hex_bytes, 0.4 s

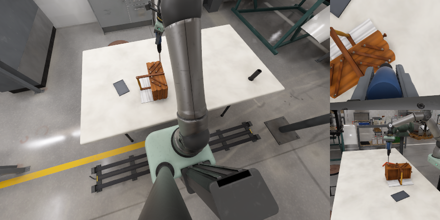R -44 458 685, -25 96 7, 27 0 96, 34. Base. Camera 804, 0 91 40, 100 0 0

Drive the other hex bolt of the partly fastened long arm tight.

814846813800800800C76800800800
